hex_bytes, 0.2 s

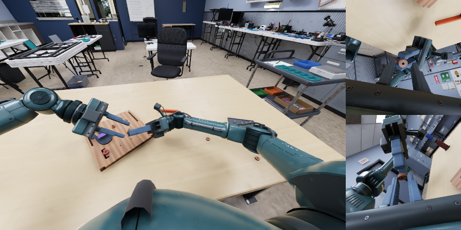R -143 316 261, -81 -23 -53, -52 70 48, 19. L -169 298 261, 81 58 4, 25 -42 87, 34. Base. Head -12 42. Camera 492, 0 67 75, 100 0 0

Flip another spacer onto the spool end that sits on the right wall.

800800800800800800FFF8027F8849800800800B18800800800800800
